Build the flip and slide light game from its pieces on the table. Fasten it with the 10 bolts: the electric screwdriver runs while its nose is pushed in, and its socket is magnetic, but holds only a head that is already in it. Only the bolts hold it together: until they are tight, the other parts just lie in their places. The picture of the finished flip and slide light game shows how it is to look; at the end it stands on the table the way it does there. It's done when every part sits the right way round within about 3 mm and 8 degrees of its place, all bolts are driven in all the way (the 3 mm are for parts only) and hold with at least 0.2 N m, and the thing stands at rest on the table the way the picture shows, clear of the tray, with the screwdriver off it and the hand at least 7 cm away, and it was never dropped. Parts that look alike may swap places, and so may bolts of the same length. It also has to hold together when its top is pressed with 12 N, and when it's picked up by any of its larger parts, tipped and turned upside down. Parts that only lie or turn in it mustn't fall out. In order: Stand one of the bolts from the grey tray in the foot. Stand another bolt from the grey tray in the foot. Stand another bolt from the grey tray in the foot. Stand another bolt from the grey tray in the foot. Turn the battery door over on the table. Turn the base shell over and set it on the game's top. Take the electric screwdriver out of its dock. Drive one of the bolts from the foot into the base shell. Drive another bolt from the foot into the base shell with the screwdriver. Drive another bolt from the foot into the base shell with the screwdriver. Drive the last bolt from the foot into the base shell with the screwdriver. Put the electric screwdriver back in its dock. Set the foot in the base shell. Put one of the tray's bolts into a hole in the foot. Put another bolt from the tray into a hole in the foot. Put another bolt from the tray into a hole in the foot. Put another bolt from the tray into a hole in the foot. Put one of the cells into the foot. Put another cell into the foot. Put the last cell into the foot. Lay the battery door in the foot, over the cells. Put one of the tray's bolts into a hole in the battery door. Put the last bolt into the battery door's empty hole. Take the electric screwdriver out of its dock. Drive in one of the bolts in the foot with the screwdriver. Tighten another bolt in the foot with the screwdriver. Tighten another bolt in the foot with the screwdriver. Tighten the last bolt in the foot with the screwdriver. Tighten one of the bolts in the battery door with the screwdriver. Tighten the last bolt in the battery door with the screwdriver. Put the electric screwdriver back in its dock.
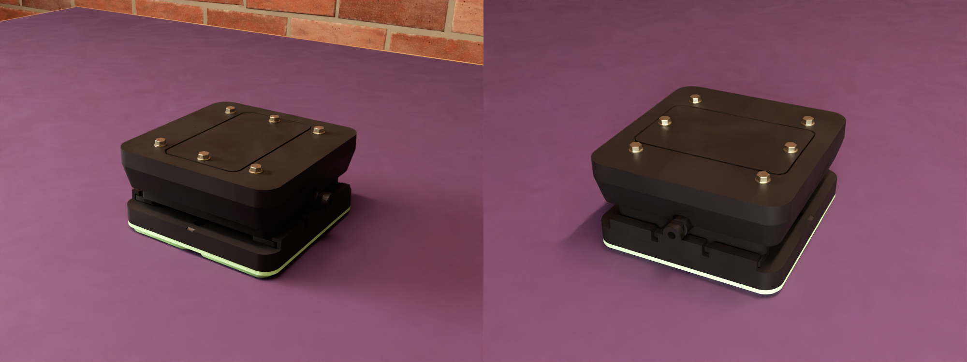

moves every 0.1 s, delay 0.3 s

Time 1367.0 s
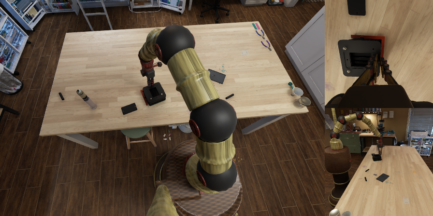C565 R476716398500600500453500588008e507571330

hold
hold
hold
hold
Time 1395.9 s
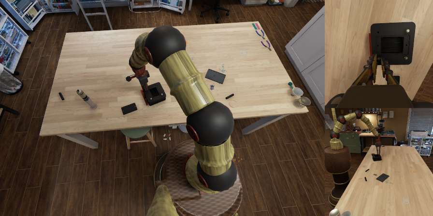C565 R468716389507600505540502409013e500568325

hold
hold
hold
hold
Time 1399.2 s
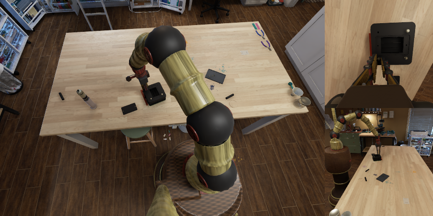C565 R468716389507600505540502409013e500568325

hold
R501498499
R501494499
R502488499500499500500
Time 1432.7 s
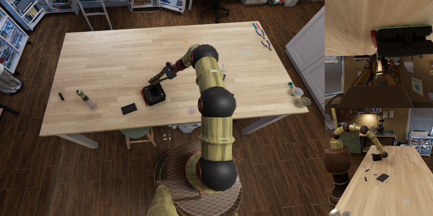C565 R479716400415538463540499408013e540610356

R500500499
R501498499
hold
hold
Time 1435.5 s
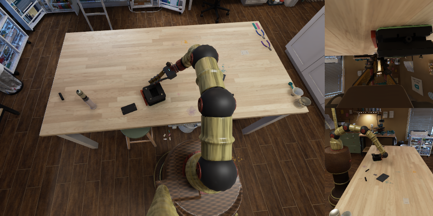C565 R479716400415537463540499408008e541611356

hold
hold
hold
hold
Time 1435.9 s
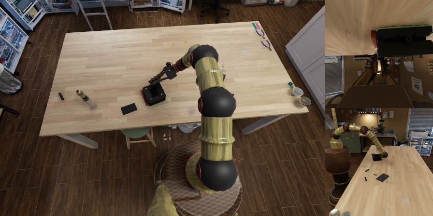C565 R479716400415537463540499408008e541611356

hold
hold
hold
hold
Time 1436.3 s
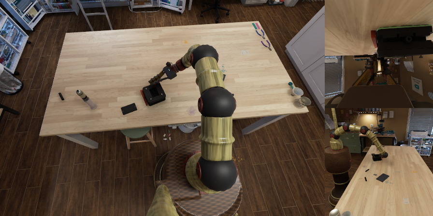C565 R479716400415537463540499408008e541611356

hold
hold
hold
hold
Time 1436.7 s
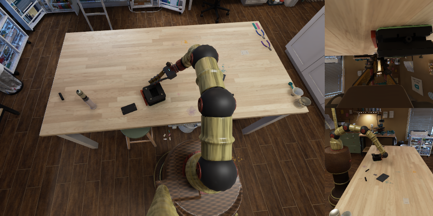C565 R479716400415537463540499408008e541611356

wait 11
R501496499
R501491499
R501486498502500497500
R503485498504500491500
R504486498506500486500
R505489499508500481500
R506492498509500478500
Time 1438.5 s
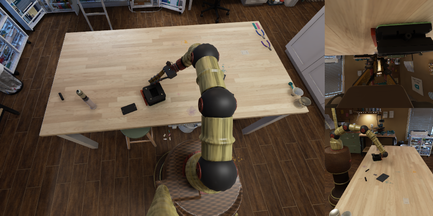C565 R479713399416540463540500408008e540604354

R506493498510500477500
R505494497510500477500
R505494497509500477500
R505495497509500477500
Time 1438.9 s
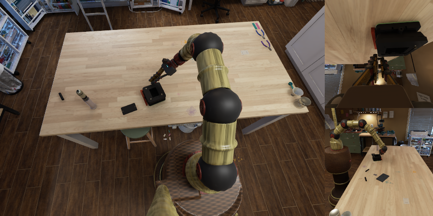C565 R481710399430565470539499408008e535586347

R505495498510499477500
R504496497510499477500
R504496497510500477500
R504498496509500477500
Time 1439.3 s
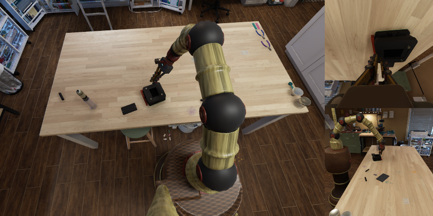C565 R483709399454587480538499408008e527572338

R505498497509500477500
R505500496509500478500
R504502497509500480500
R503503497507500484500
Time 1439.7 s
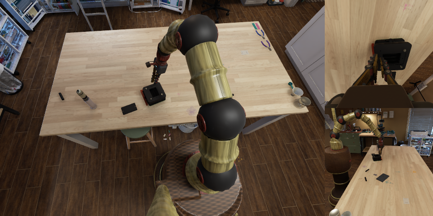C565 R485708398484598493539499408008e518565331

R502503498504500490500
R502503499
R502503500
R502502499500500499500
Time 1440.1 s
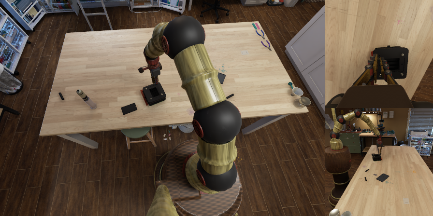C565 R486710398509600504538500408008e510564328

R501501499
hold
R501500499
R501499499501500500500
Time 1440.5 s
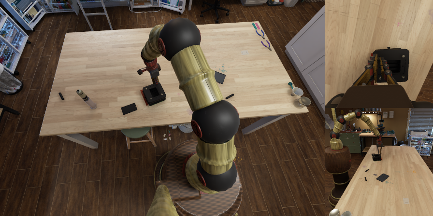C565 R486711398512599504538499408008e509565328

hold
R501498499
hold
hold
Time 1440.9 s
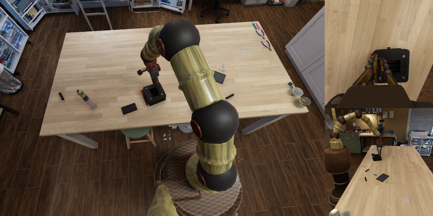C565 R486712398512599505538500408008e509565328

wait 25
R501499498
R500500498502499501500
R500500497504499502500
R500500497505500502500
R501501497
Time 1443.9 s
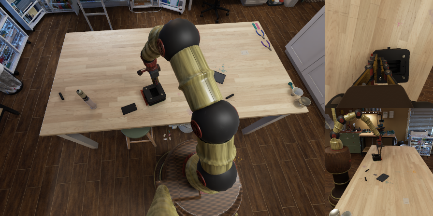C565 R486712398512599505538500408008e509565328

R501502498
R502502499
R502502500
R502502500
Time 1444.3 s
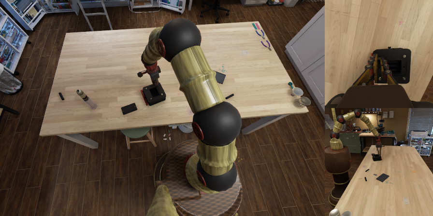C565 R486713397510599510539506408008e509565327

R501501499
R501501499
R501502498
R501501499
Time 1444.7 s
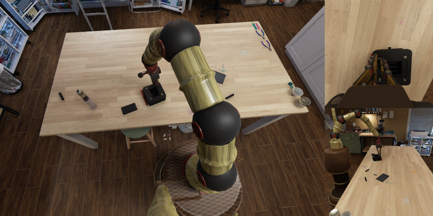C565 R486714397510599510539506408008e509565327

hold
hold
R501498499
R501498499501500501505
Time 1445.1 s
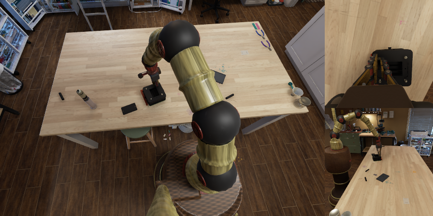C565 R486715397510599510539505408008e509566327

hold
R501498499500500500500
hold
hold
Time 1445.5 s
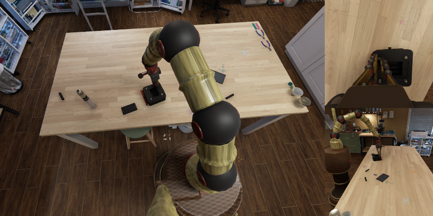C565 R486715397509599511539506408008e509566327

hold
hold
hold
hold
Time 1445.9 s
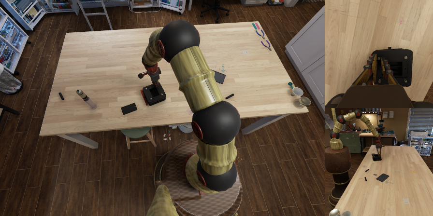C565 R486715397510599510539506408013e509566327

hold
hold
hold
hold
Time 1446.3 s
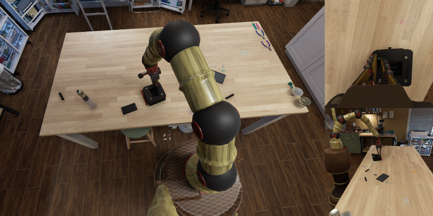C565 R486715397510599510539506408013e509566327

hold
hold
hold
hold
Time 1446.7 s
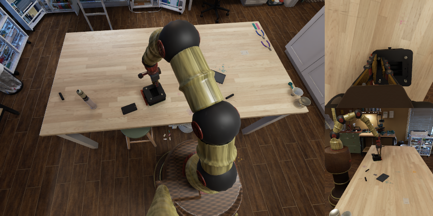C565 R486715397510599510539506408013e509566327

hold
hold
hold
hold
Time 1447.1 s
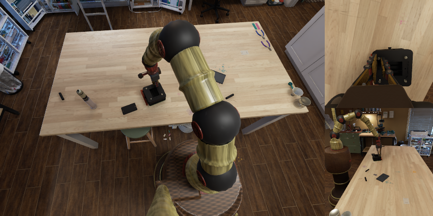C565 R486715397510599510539506408013e509566327

hold
hold
hold
hold
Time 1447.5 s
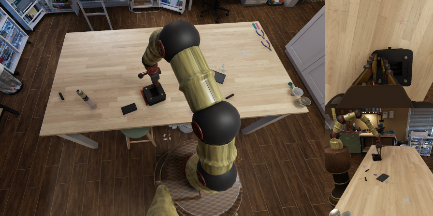C565 R486715397510599510539506408013e509566327

hold
hold
hold
hold
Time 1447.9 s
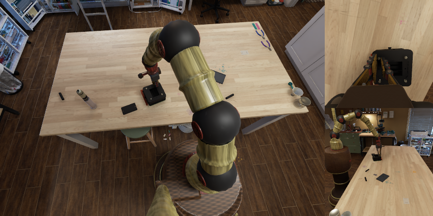C565 R486715397510599510539506408013e509566327

hold
hold
hold
hold
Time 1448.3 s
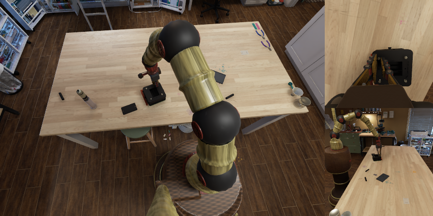C565 R486715397510599510539506408013e509566327

hold
hold
hold
hold
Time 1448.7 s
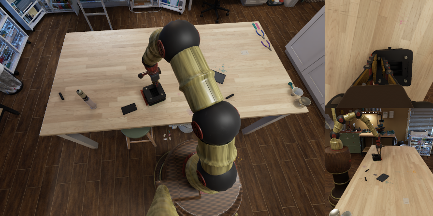C565 R486715397510599510539506408013e509566327

hold
hold
hold
hold
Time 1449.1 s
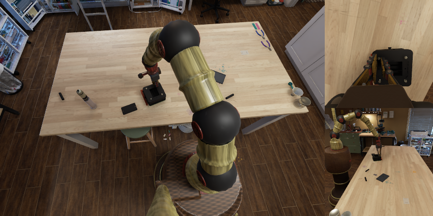C565 R486715397510599510539506408013e509566327

hold
hold
hold
hold
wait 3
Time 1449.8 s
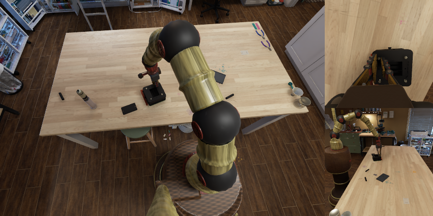C565 R486715397510599510539506408013e509566327

hold
hold
hold
hold
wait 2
